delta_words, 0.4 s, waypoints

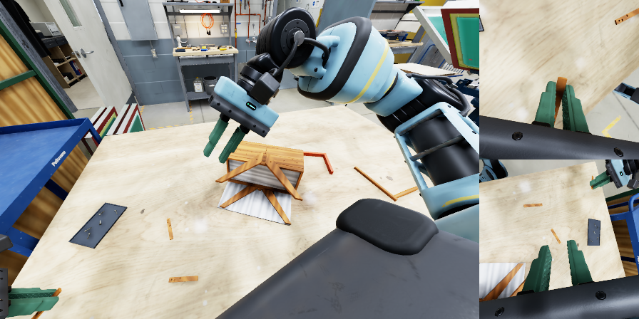R -44 197 235, -53 79 -31, -81 -58 -8, 22. L -392 429 47, 30 94 17, 79 -15 -59, 11. Base. Head -30 42. Camera 548, 0 67 74, 100 0 0

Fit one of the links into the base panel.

R left 37 down 31 near 9 tipnear 18 cw 7 tipleft 15 L right 26 up 30 away 21 tipnear 2 ccw 18 tipright 16 close 2 B500500500
